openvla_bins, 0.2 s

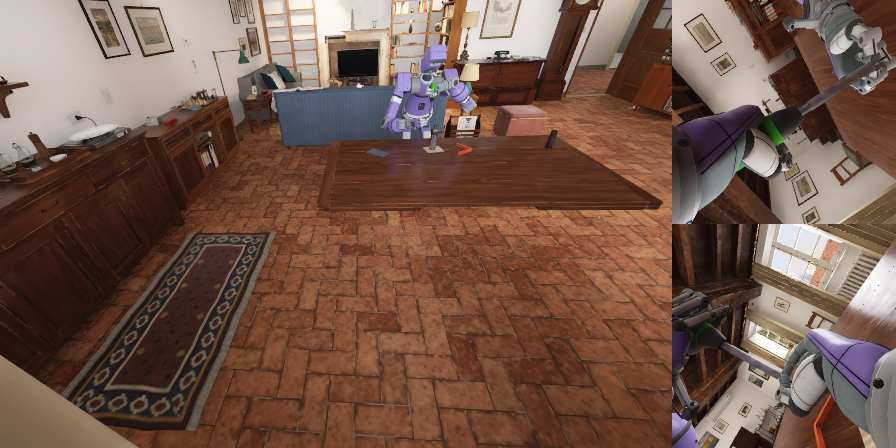R 665 -749 1977, 94 -17 -29, -17 51 -84, 0, tips 19 41 106, 19 53 107, 7 44 63, -10 43 57. L 622 -843 1841, -41 65 -64, 89 14 -42, 0, tips 14 -39 123, 18 -47 124, 7 -40 76, -10 -39 73. Base. Camera 1571, -5 -80 -59

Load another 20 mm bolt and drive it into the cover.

128 130 130 128 128 128 0 128 128 128 128 128 128 128 128 128 128 128 128 128 128 128 128 128 128 0 128 128 128 128 128 128 128 128 128 128 128 128 128 128 128
